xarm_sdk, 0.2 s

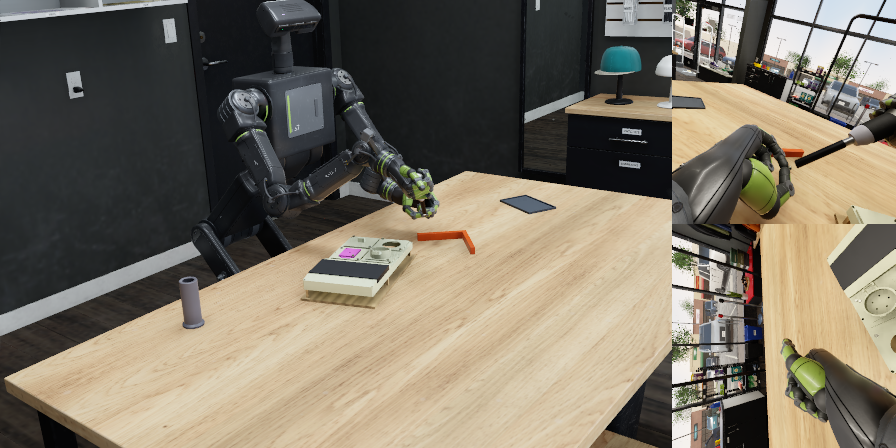R 722 -200 223, 89 44 12, 40 -63 -66, 0, tips 54 100 77, 22 32 65, 5 28 63, -11 27 62, -27 37 70. L 604 -97 68, 67 -55 -50, -71 -68 -20, 0, tips 18 -39 106, 20 -51 108, 7 -43 67, -10 -41 60, -21 -40 54. Base. Camera 1712 -1724 731, -62 71 -32, 76 64 -6
right.set_servo_cartesian([722.0, -200.2, 223.1, -79.5, -47.9, -71.5])
right.set_gripper_position(0)
right.move_thumb(54.2, 99.6, 77.4)
right.move_index(21.9, 31.7, 64.9)
right.move_middle(5.1, 28.0, 63.1)
right.move_ring(-11.2, 26.7, 61.6)
right.move_little(-27.4, 37.2, 69.9)
left.set_servo_cartesian([604.0, -97.0, 67.5, -158.5, -57.6, -64.4])
left.set_gripper_position(0)
left.move_thumb(18.1, -38.5, 106.0)
left.move_index(19.8, -50.9, 108.2)
left.move_middle(6.9, -43.5, 67.0)
left.move_ring(-9.5, -41.2, 60.0)
left.move_little(-21.3, -40.4, 54.4)
base.move(0.0, 0.0, 0.0)

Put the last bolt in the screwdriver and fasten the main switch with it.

right.set_servo_cartesian([722.0, -200.1, 223.6, -80.0, -47.8, -71.1])
right.move_thumb(54.3, 99.6, 77.3)
right.move_index(21.5, 34.8, 61.6)
right.move_middle(5.1, 32.9, 57.6)
right.move_ring(-11.6, 29.8, 57.3)
right.move_little(-27.5, 37.5, 68.4)
left.set_servo_cartesian([603.7, -97.1, 68.2, -159.8, -57.8, -63.4])
left.move_thumb(18.8, -41.7, 104.1)
left.move_index(20.2, -47.7, 106.4)
left.move_ring(-9.6, -41.5, 60.0)
left.move_little(-21.0, -40.4, 54.3)
